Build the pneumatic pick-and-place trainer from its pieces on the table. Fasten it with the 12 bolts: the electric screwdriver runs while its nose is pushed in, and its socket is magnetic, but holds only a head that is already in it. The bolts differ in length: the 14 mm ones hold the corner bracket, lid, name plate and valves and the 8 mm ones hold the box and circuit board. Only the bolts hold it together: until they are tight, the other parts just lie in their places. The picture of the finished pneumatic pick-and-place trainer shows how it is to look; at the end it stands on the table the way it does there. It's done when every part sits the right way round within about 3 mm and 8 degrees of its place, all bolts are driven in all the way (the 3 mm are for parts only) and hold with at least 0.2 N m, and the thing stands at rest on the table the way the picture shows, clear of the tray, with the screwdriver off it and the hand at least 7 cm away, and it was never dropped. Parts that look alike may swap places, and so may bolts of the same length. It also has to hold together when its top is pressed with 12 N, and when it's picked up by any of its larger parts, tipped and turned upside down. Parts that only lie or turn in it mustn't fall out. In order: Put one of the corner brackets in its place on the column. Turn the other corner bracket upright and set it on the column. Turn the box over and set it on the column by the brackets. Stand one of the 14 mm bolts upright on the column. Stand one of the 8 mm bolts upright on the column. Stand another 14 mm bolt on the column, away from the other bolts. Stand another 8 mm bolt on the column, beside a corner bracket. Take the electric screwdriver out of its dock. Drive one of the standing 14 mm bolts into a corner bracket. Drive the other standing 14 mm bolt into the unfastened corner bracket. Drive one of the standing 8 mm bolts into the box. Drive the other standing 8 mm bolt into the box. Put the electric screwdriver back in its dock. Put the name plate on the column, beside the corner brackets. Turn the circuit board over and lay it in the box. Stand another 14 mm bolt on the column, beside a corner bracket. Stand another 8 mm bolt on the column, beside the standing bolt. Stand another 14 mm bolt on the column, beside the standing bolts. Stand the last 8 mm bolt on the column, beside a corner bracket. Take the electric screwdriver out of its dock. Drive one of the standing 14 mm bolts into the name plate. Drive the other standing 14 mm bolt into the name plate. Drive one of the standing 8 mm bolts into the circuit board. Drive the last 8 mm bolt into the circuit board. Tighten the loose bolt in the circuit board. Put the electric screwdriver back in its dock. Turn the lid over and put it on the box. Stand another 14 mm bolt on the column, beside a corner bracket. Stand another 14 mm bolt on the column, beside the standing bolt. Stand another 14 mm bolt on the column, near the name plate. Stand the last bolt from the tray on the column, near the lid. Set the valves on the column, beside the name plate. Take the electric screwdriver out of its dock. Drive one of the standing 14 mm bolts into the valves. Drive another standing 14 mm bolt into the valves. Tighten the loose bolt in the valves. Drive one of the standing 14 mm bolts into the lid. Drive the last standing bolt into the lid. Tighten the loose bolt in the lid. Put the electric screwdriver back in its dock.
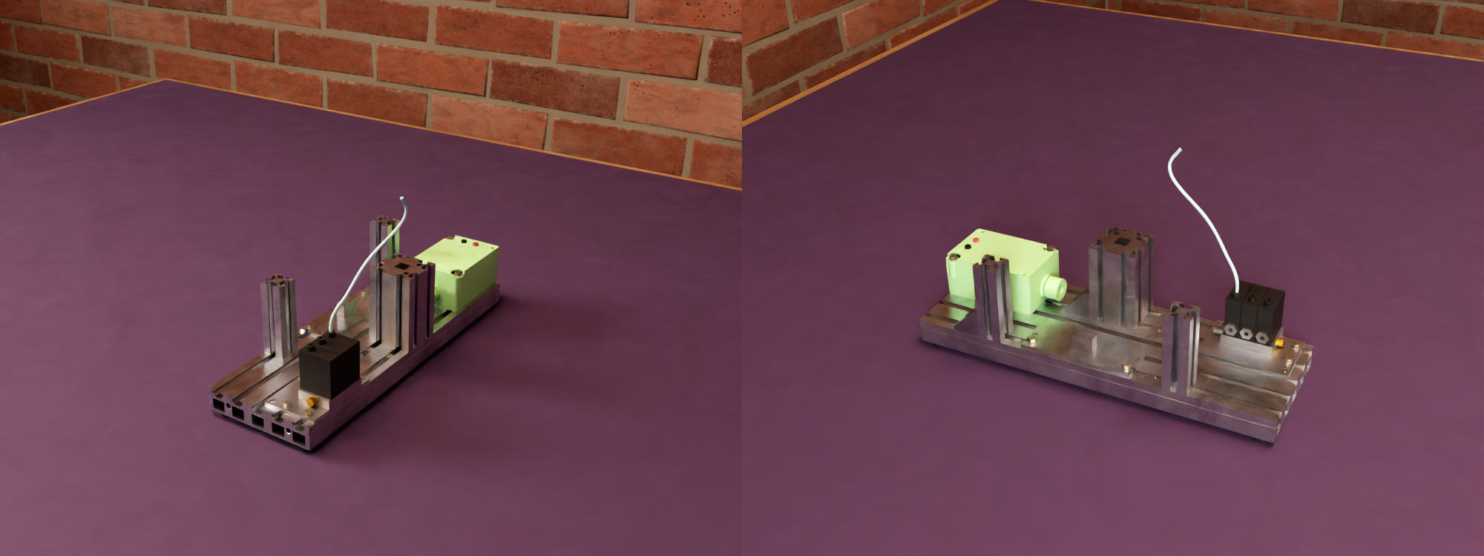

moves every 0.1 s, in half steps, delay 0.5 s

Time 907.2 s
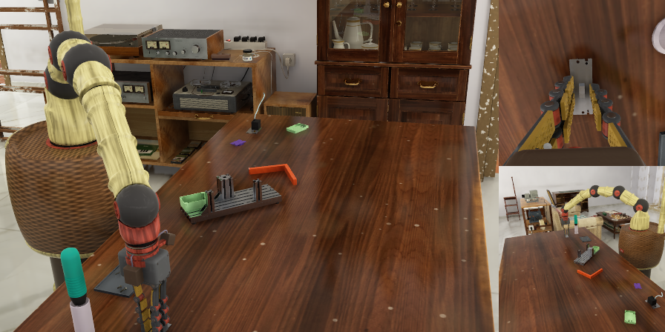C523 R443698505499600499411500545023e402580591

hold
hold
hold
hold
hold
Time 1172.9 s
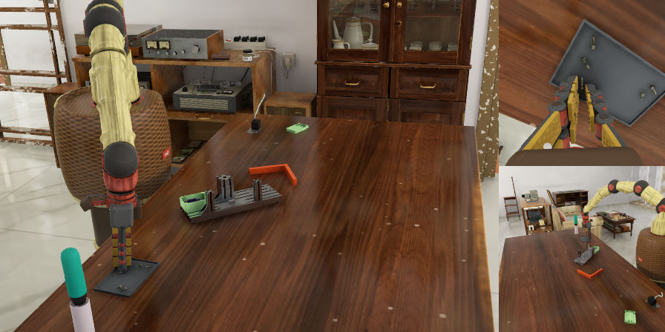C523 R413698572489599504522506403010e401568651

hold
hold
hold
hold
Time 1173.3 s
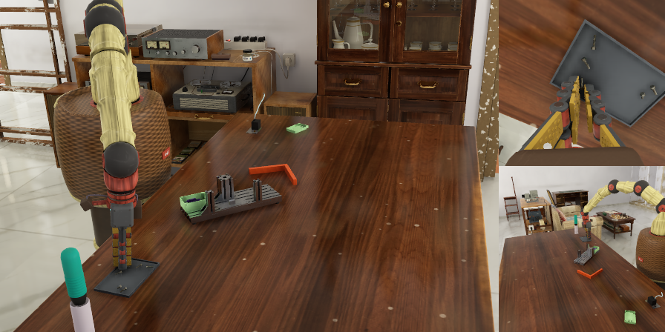C523 R413698572489599504522506403006e401568651

hold
hold
hold
hold
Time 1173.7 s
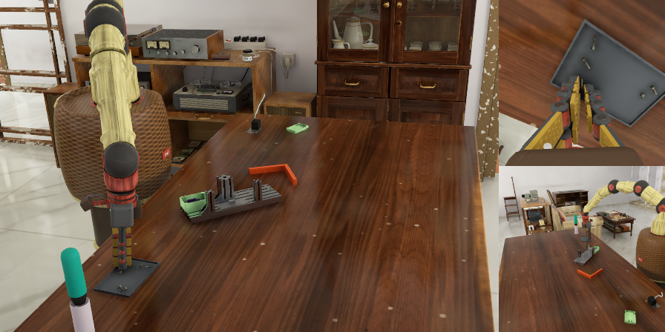C523 R413698572489599504522506403006e401568651

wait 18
R498490503
R499472502
R504454505499504497500
R520446520503518492500
R535450535505534484500
R542460542512550479500
R542470542517562475500
R542474542520566473500
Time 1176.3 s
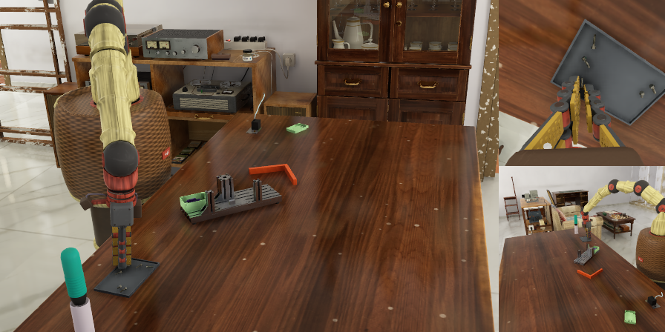C523 R414694572490599504521506402006e401565652

R542476542524568475500
R543474543528566475500
R545474544532564478500
R546478543535562480500
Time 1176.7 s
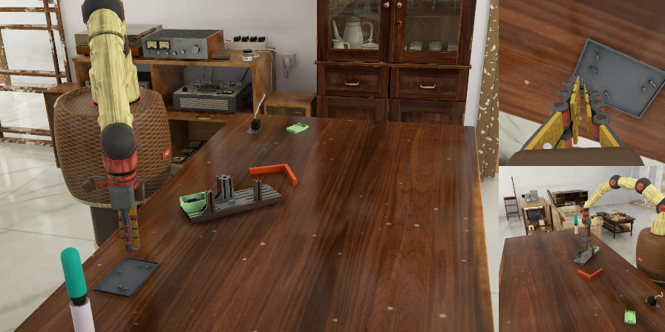C523 R421687578502599510496510401006e399558655

R547480541541562482500
R546484543545560482500
R546482543547556483500
R546480543549554487500
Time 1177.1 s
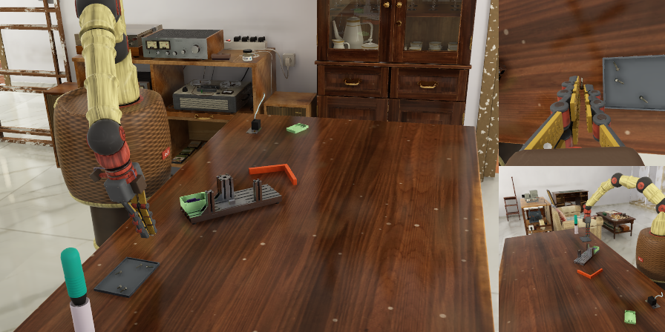C523 R430682586526595520455530416006e395555655

R545478541551552488500
R545482544555550489500
R544484546560546489500
R542486545562542490500
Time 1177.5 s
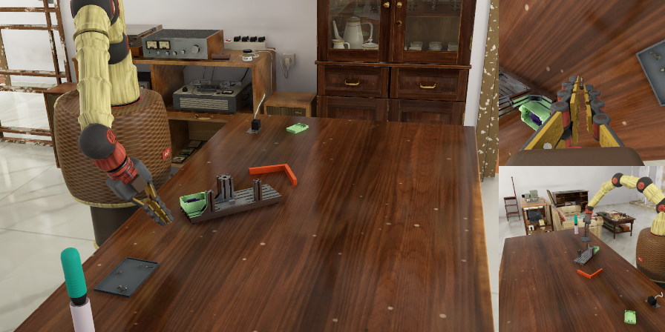C523 R440678594547583530431555453006e393557654

R541484544563540491500
R541486546565536493500
R544484546567532494500
R547486548569528493500
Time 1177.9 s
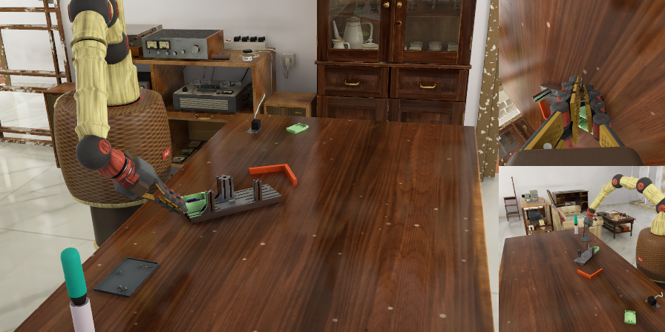C523 R449675601564567537427569503006e392560652

R546490550571524494500
R543492548573520495500
R540492548572516497500
R540494553567512496500
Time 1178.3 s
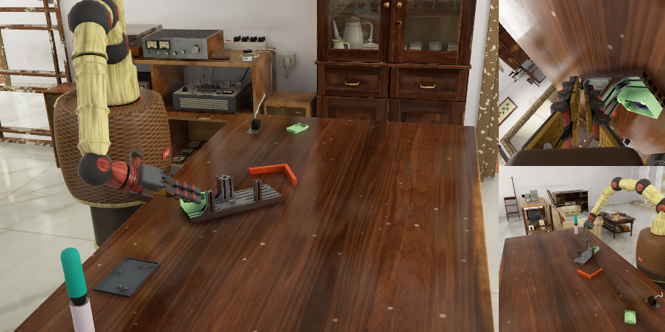C523 R459673610579543544439556556006e393566650

R540496560555508496500
R537502570533504498500
R532504571
R513508552501500498505
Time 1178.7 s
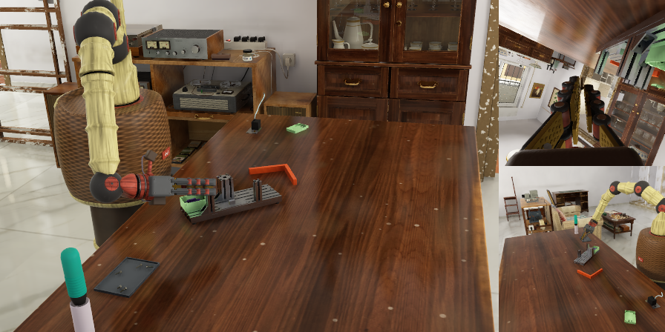C523 R467672618586521546449527582006e396574649

R497510529
R498494496500500500500
hold
hold
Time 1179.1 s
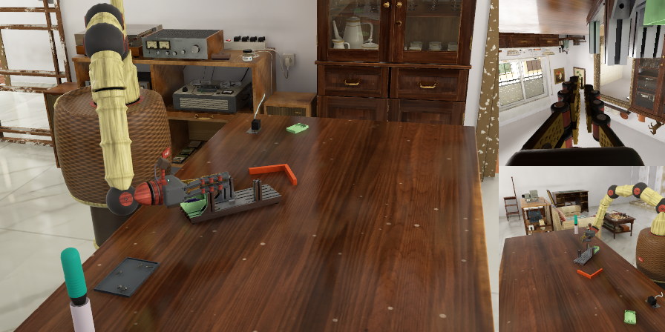C523 R476673633589505546454499589000e402577650

hold
R499496504
hold
hold
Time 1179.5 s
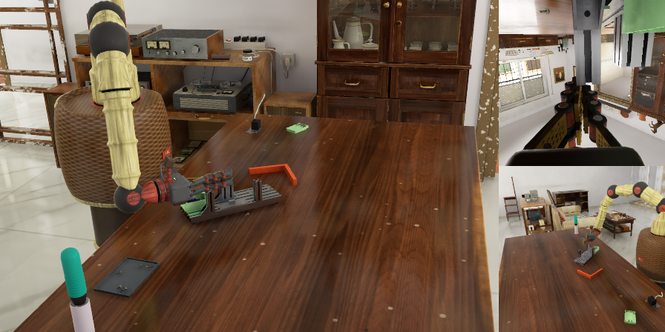C523 R477673634589504546454500589004e403577650

hold
hold
hold
hold
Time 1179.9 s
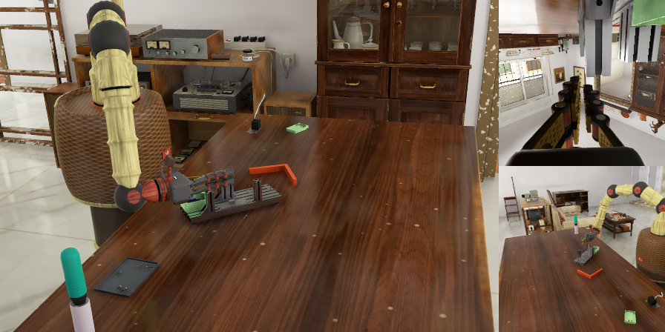C523 R477673634589505546454499589004e403577650

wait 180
R498494503
R499486502
R503480502498498503504
R512484501488496514500
R519494500476492525500
R522504500465488539500
R520512499457484551503
R517516497454484556500
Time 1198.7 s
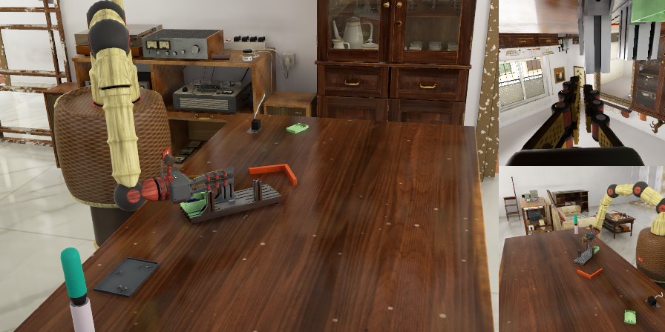C523 R477671634588507547453500588004e403575651

R514518497454484556500
R512518496452482555500
R513516494451482556500
R515516496453482557500
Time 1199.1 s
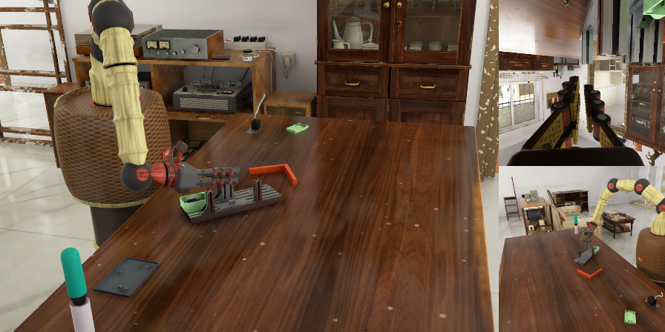C523 R482673634577543548444506583008e408560657

R515514496454484556505
R512516496452484555500
R511520495453484553500
R515526496461486544500
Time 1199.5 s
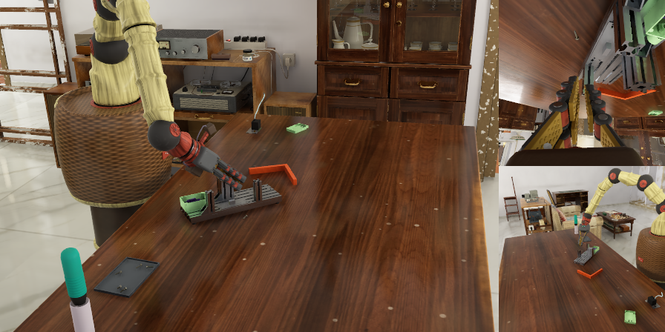C523 R484677633551577537433509574008e418544669

R515532496471490533496
R507530500
R499522504493498507500
R496510507499500502507
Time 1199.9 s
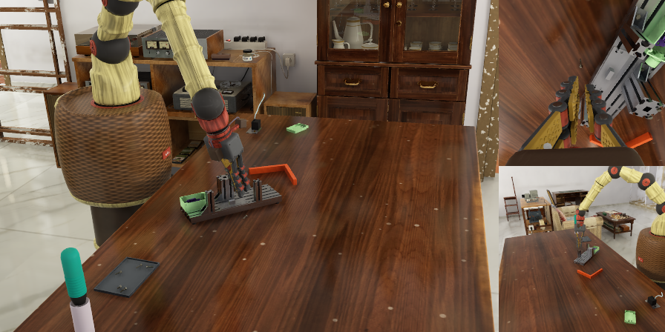C523 R488682631511599509422503562013e431537681

hold
hold
hold
hold
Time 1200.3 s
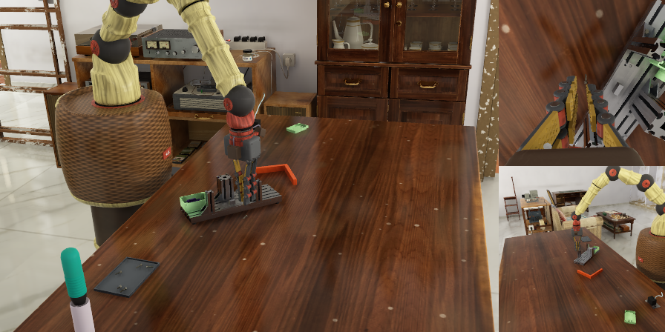C523 R489688631499600499420500559009e439541684

hold
hold
hold
hold
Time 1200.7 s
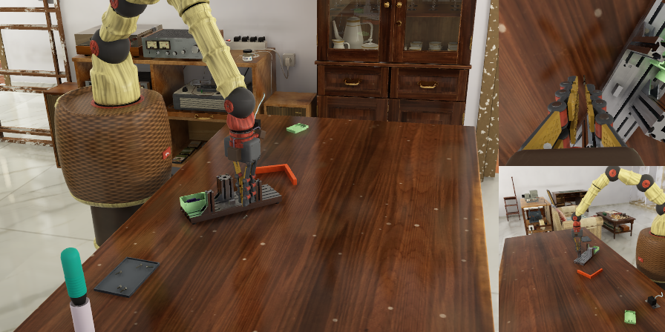C523 R490688631499600500420500560010e440541685

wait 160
R499506504
R500518507501502503500
R501528510502504504500
R501532510502504504500
R499532512502504504500
R501528513502504504500
R501518510
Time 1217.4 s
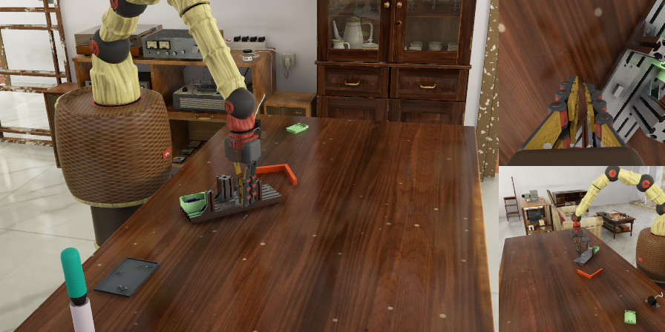C523 R490690632498600500420498560010e441542684

R500506507
hold
R498496503
hold
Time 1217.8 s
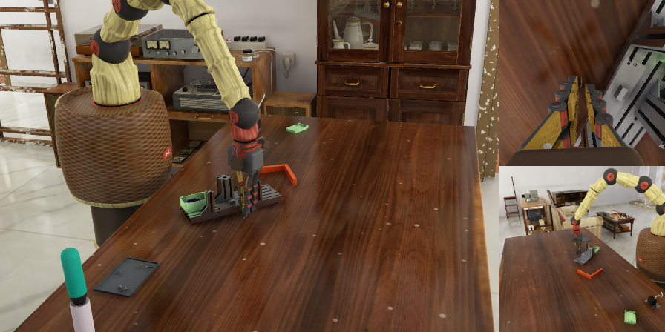C523 R490697634495600502422495563010e444548683

hold
hold
hold
hold
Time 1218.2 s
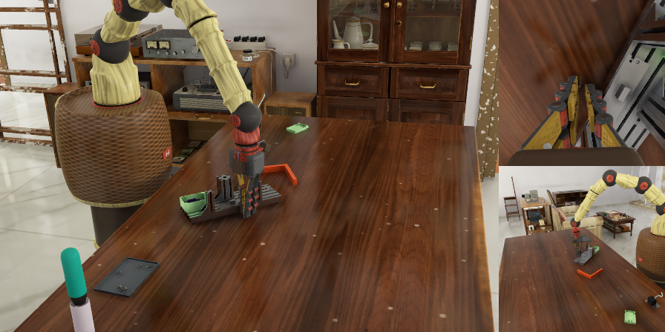C523 R490698634495600502422495563010e444549683

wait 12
R499498502
R502502501
R502506501
R501506503
R498502503
R498498503
R498500503
R499502502
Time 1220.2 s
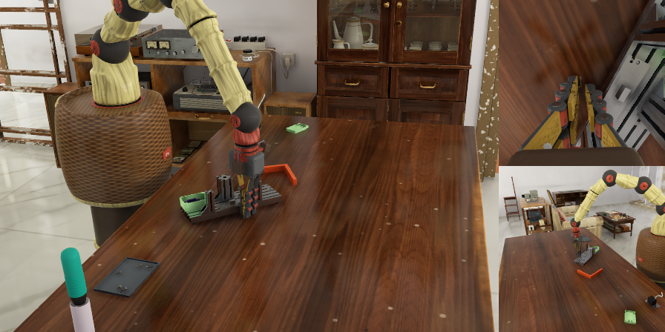C523 R491699634495600502422495563010e445550682

R499496502
hold
hold
hold
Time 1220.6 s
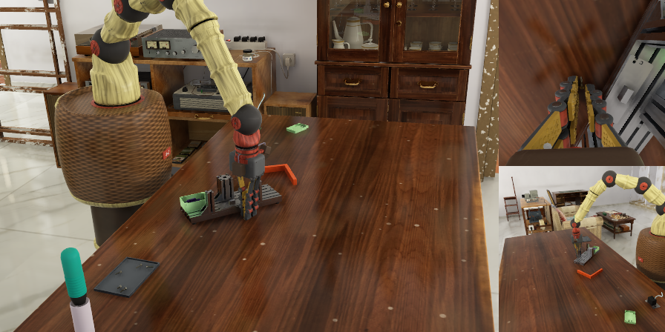C523 R491700634496600502422495563010e445550682

hold
hold
hold
hold
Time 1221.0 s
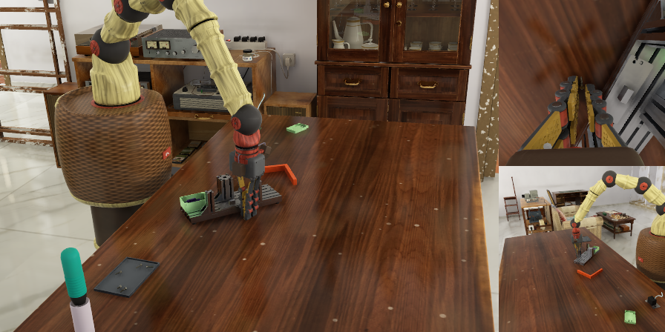C523 R491700634495600502422495563010e445550682

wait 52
R498496503
hold
R496498502500500500497
hold
hold
hold
hold
hold
R499496502500500500497
hold
hold
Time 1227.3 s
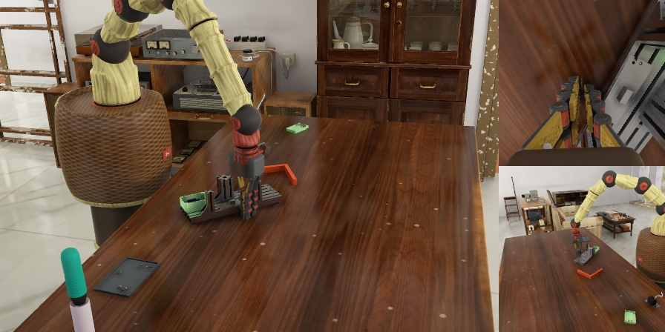C523 R490700634495600502422495562007e445550682

hold
hold
hold
hold
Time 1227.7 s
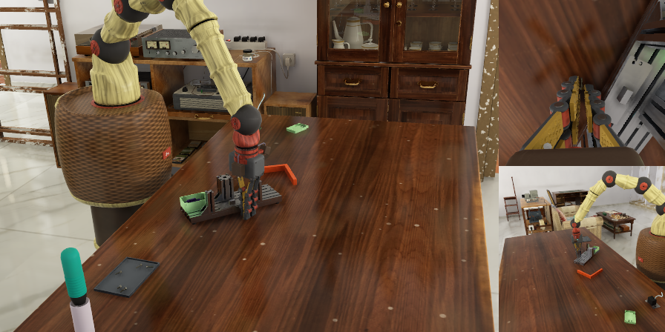C523 R490700634495600502422495562006e445550682

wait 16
R499490502
R499478502
R500462500
R499450497
R501444496
R501440496
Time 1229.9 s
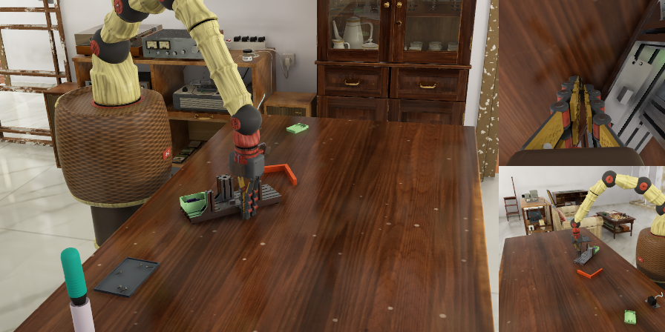C523 R490700634495600502422495563006e445550682

R497444498507504493500
R491454499517508478500
R483468501529512464500
R480474501537514455500
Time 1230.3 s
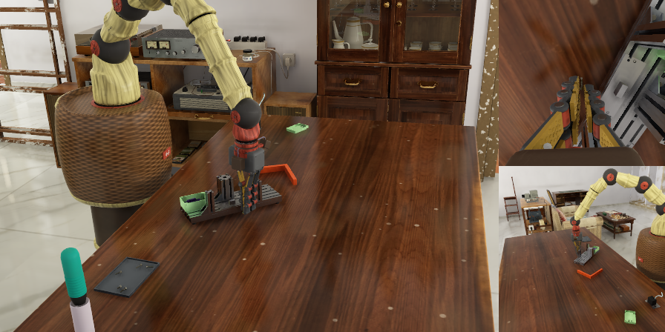C523 R490692633495600502422495562006e442544684

R482476502540516450500
R483478503541518448500
R485480504540518447500
R486480503540518447500
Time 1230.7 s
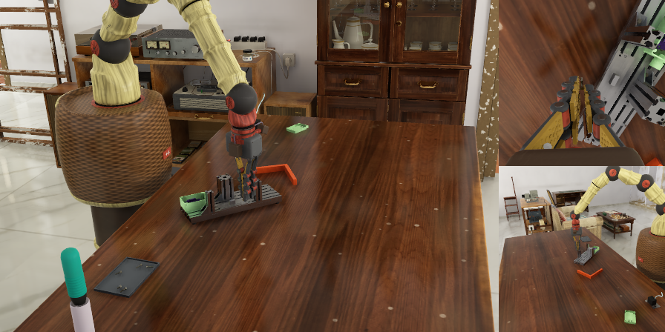C523 R489682633509599512425499566006e434539682

R484480502541518445500
R482482502543518447500
R479482503540516447500
R478482505540516447500
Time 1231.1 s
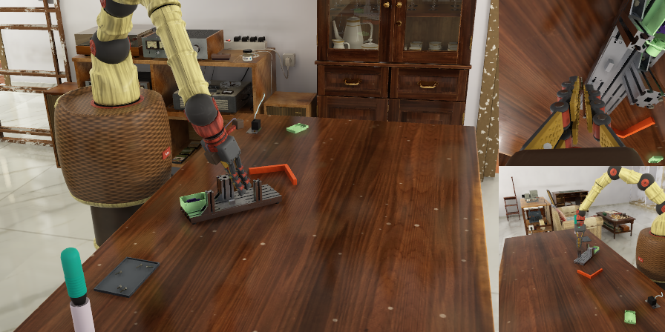C523 R486678633544583535434504575006e421542671

R476482508538516450500
R468486512530514462500
R467494517519510474500
R477502521
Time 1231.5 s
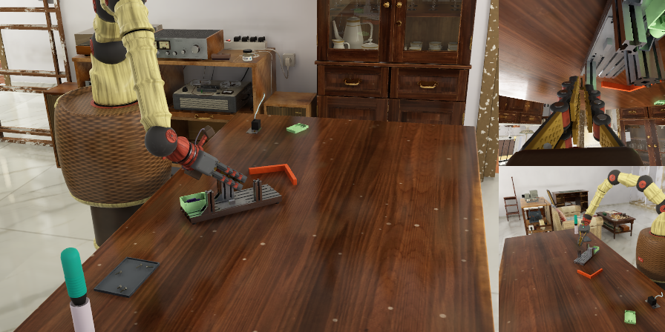C523 R483675633570555546443504582006e410555660

R487508520
hold
hold
R499498502
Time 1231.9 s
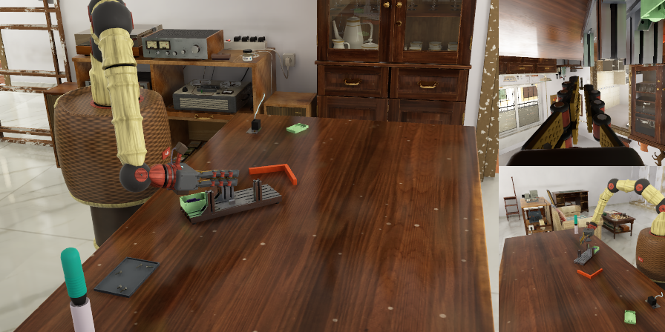C523 R478673634586521546453500588006e403568653

hold
hold
hold
hold
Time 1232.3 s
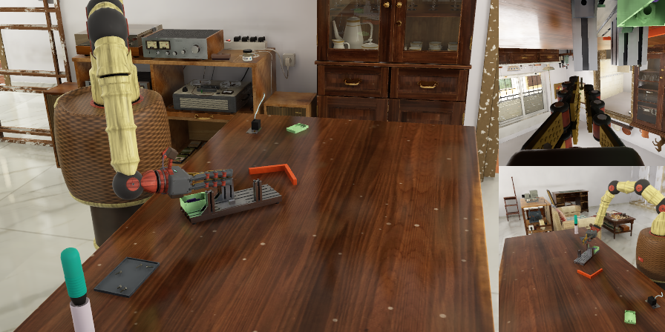C523 R475674636587517546454499589006e402570653

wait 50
R494496513
R487496530499500497500
R482494546
R482494553497498498500
R484500547
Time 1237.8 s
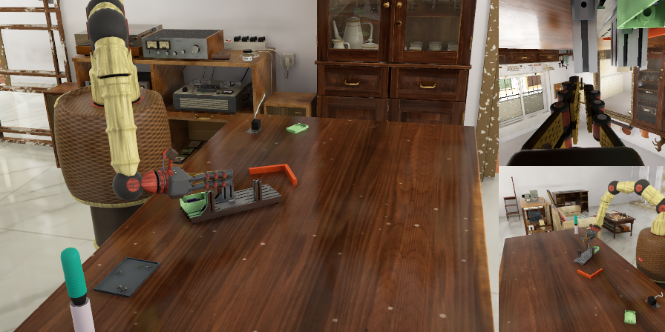C523 R475674636587517546454499589006e402570653

R486508536
R490510519
R494504508
hold
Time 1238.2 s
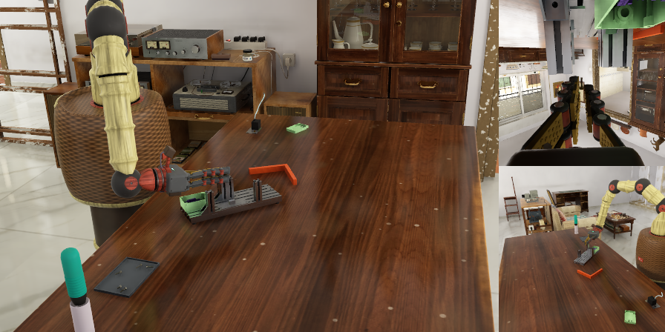C523 R472674645587516546453501588006e401567654

hold
hold
hold
hold
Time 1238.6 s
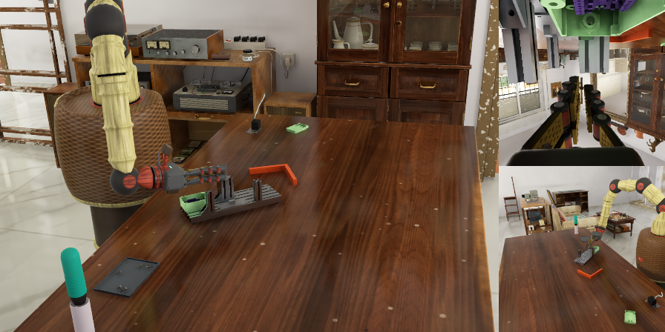C523 R471676648587516546453501588006e400567654

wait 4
R498498503
R498500503
R496502502
R497502501
R499502502
R501500503
R499500504
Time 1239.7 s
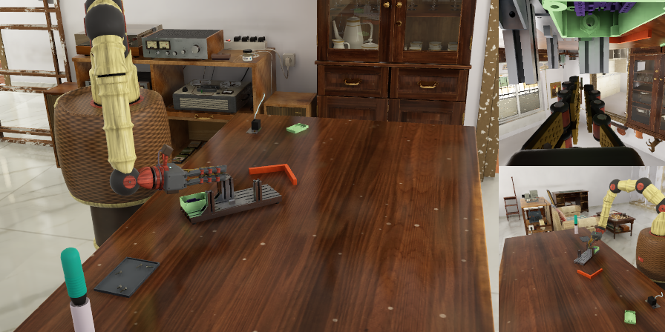C523 R471676649587516546453501588006e400568654

R498502503
R498506503
R499508502
R499508502
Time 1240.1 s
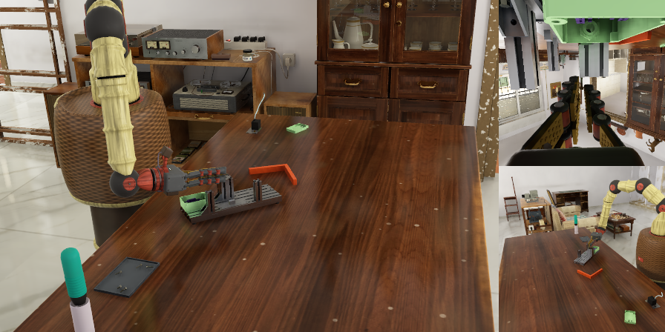C523 R470677648587516546453501588006e400569654

R499506502
R499502502
R499500502
R498496503
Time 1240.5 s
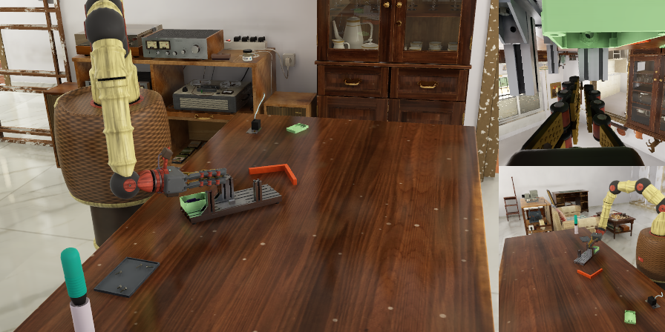C523 R470679649587516546453501588006e400570654

hold
hold
hold
hold
